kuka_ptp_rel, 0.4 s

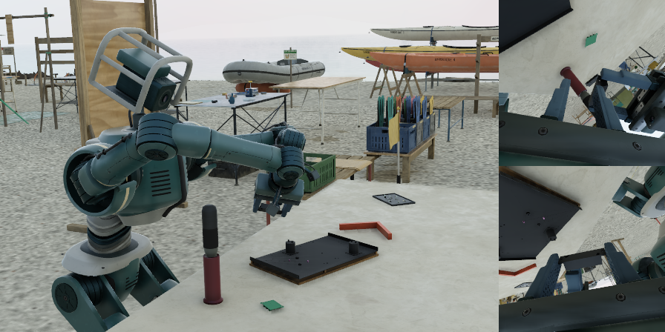R joints 120 20 -127 81 -9 76 96, 423 -15 953, -49 52 -70, -84 -50 21, 62. L joints 92 52 -83 117 -68 51 93, 414 45 950, 9 -74 -66, 51 -54 67, 33. Torso joints 265. Base. Camera 1066 -1398 1379, -44 87 -20, 89 45 -3

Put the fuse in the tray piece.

R: PTP_REL {A1 -5.96, A2 0.11, A3 1.31, A4 -0.99, A5 -1.72, A6 -2.16, A7 5.46}
R: GRIP(52.1)
L: PTP_REL {A1 -0.03, A2 -0.03, A3 -0.03, A4 0.00, A5 -0.05, A6 -0.03, A7 0.01}
